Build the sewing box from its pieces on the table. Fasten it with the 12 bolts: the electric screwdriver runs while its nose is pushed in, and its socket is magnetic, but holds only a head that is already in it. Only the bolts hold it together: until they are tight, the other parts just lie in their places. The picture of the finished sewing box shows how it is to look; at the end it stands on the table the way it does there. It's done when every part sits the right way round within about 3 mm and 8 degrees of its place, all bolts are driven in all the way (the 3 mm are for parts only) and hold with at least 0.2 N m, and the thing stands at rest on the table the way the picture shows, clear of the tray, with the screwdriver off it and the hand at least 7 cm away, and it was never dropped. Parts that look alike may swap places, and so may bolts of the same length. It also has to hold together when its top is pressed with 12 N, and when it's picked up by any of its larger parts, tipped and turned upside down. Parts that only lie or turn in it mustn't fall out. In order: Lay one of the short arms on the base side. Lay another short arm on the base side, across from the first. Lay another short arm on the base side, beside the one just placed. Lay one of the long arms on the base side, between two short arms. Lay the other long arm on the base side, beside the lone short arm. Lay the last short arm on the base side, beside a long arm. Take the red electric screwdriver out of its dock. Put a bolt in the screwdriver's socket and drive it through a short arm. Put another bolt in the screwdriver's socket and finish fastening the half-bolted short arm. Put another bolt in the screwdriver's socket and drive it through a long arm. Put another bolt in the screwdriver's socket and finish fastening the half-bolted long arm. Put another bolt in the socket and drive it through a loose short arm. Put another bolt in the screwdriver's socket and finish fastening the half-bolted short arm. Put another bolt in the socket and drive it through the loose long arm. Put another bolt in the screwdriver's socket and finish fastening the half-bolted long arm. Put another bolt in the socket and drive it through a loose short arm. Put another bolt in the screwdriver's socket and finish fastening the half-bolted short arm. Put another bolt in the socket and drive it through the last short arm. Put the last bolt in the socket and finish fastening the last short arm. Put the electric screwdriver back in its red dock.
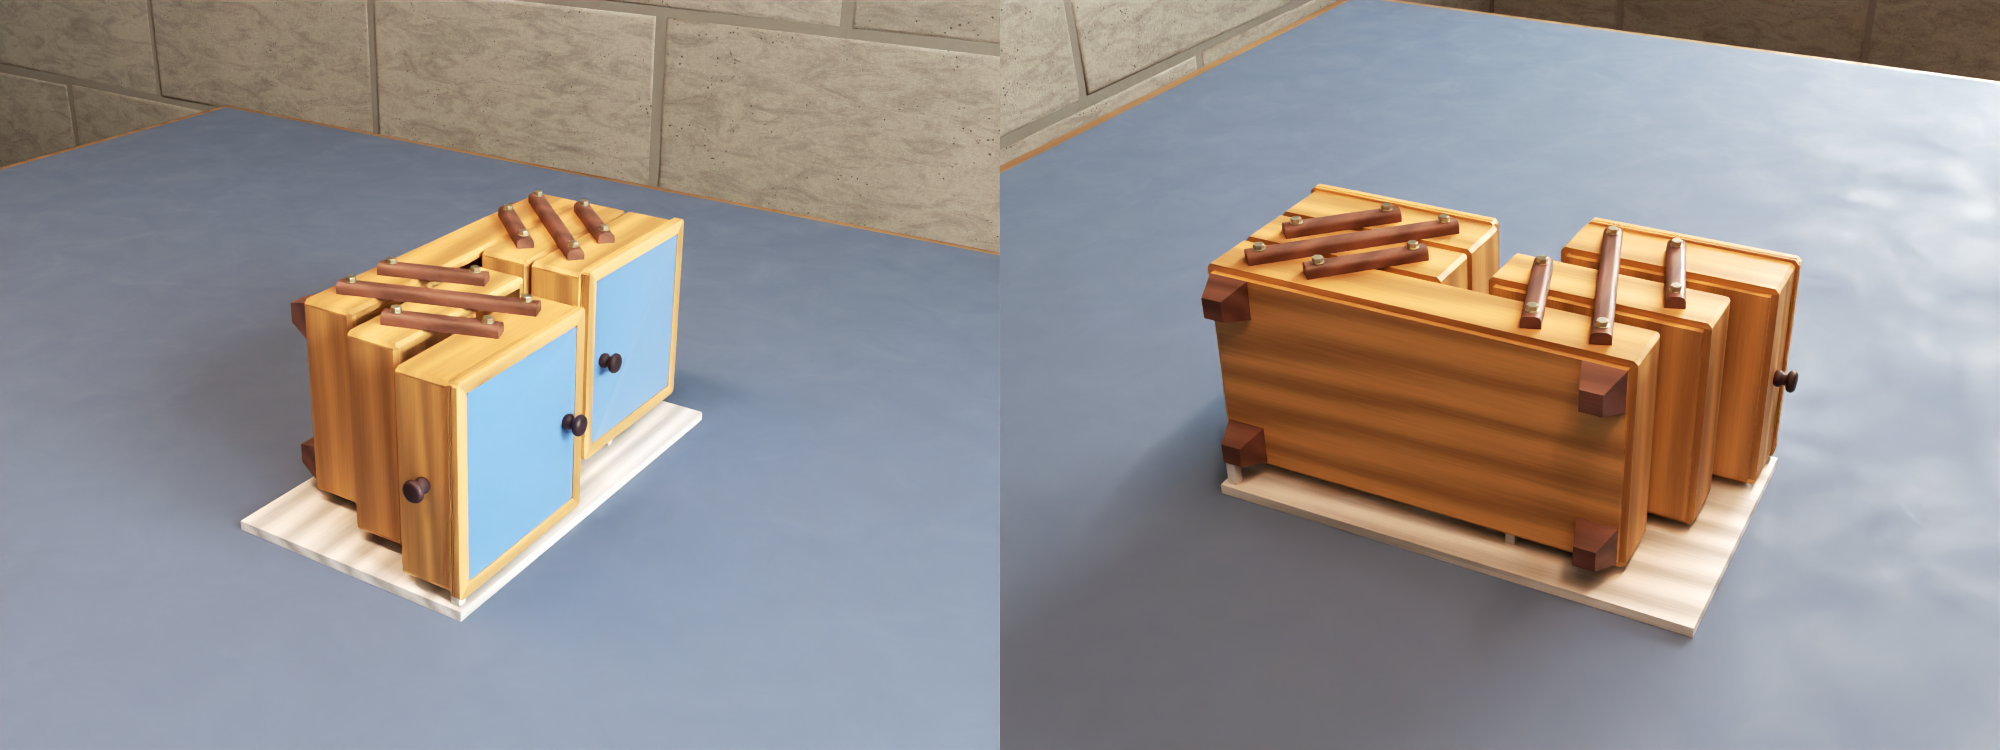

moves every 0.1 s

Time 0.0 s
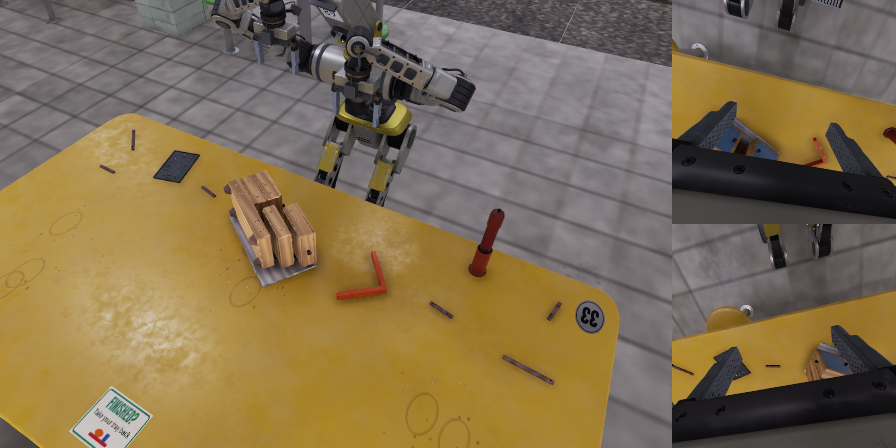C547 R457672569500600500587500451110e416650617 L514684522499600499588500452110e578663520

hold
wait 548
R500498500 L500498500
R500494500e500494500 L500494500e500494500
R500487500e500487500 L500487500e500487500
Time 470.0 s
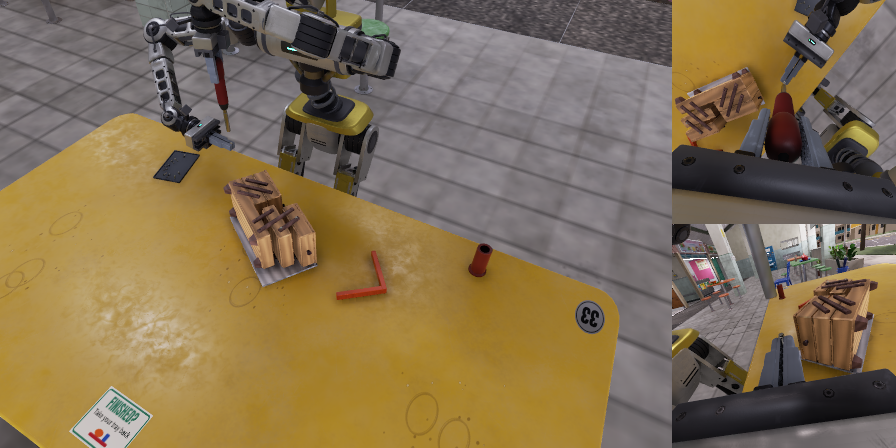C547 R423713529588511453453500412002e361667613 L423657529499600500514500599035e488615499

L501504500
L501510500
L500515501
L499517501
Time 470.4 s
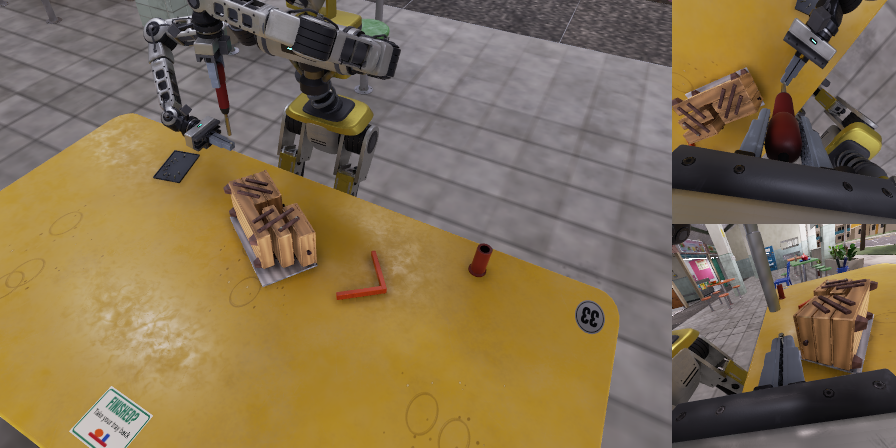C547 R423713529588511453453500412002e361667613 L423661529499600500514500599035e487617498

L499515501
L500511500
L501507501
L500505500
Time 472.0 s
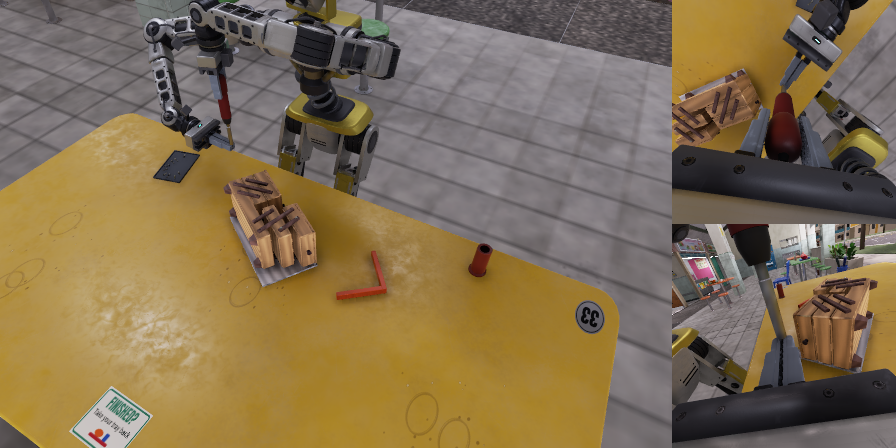C547 R423713529588512453453500412001e361667613 L422669529499600499514501599035e487619496

L500498500
hold
hold
hold
hold
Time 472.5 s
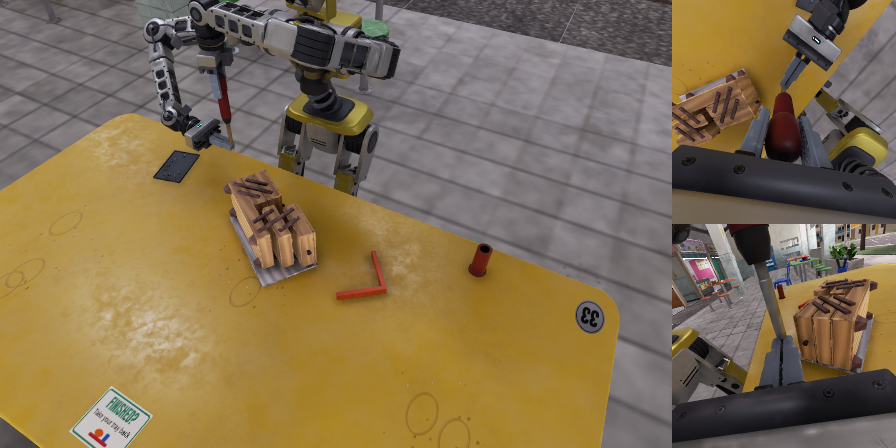C547 R423713529588512453453500412001e361667613 L423668529499600499514501599035e487619496

hold
hold
hold
hold
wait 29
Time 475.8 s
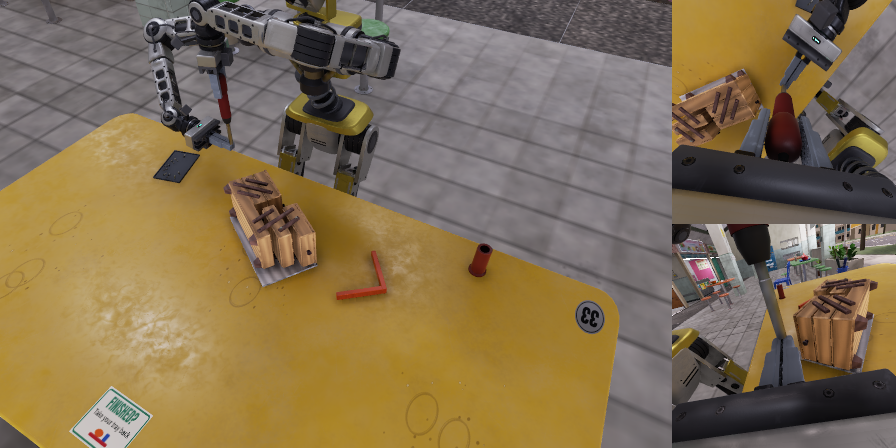C547 R423713529588512453453500412001e361667613 L423668529499600499514501599035e487619496

R500500500500500500514
R500500500500500500513
hold
hold
hold
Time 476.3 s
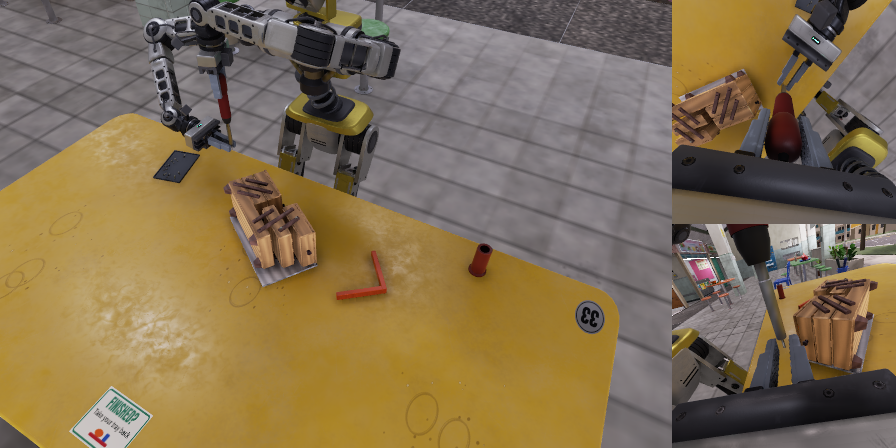C547 R423713529588512453453500412014e361667613 L422668529499600499514501599035e487619496

R498500502 L500498500
R495500504 L500496500
R489501506502500500500 L500493500
R483502508505501500500 L500491500
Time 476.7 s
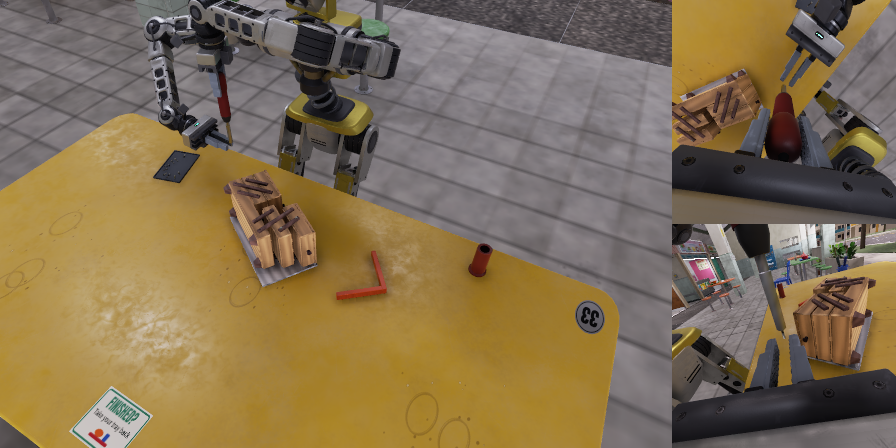C547 R420713530588512453453502412014e361666615 L422667529499600499514501599035e487619496

R481504509512504499500 L502490495
R482506509519506498500 L506490488
R484506509525507498500 L510492477
R485507508528508498500 L514497468
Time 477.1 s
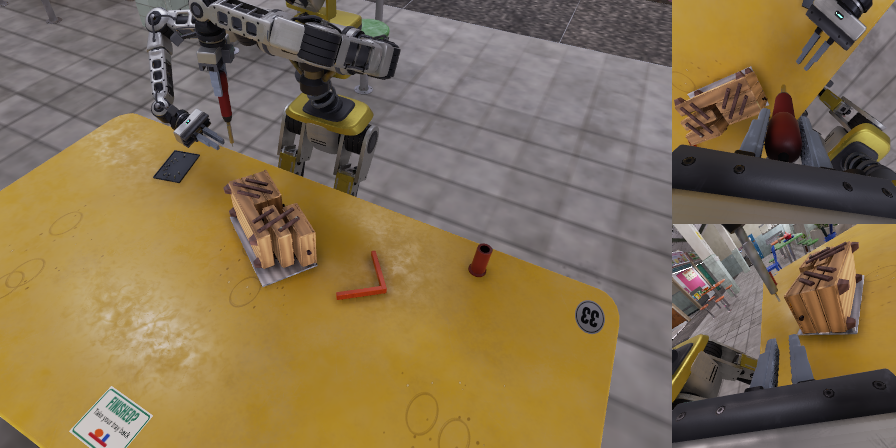C547 R412715534584525451446529421014e362662620 L425663522499600499514501599035e490618494

R485508508530508498500 L517500460
R486508508530508497500 L518501456
R486508508530509497500 L517501454
R486508508529510498500 L517501454
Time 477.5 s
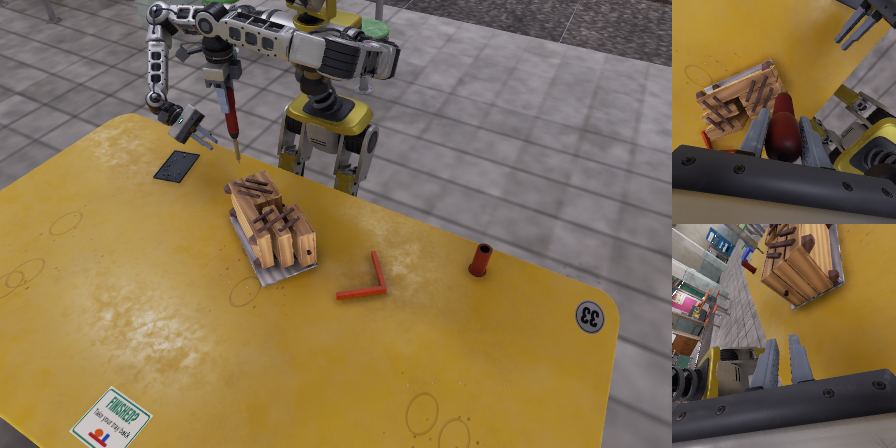C547 R406719538579542456439560449014e363659624 L433664503499600500514500599035e501621486

R486508507528512499500 L518501453
R486507507528514499500 L518501452
R485507507527515499500 L518501451
R485507508525517500500 L519501452
